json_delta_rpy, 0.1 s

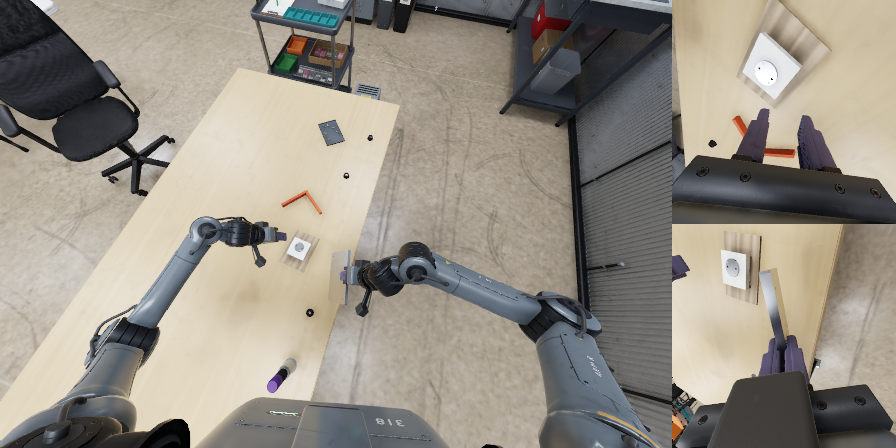R 322 -21 174, 11 44 -89, 4 -90 -44, 9. L 454 234 114, 26 -29 -92, -8 94 -32, 36. Base. Camera 216 4 906, 36 2 -93, 7 -100 0

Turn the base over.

{"right": {"position": {"x": -0.4, "y": 0.5, "z": 4.2}, "rotation": {"roll": -2.8, "pitch": -1.9, "yaw": 5.9}, "grip": 0.00}, "left": {"grip": 0.38}}
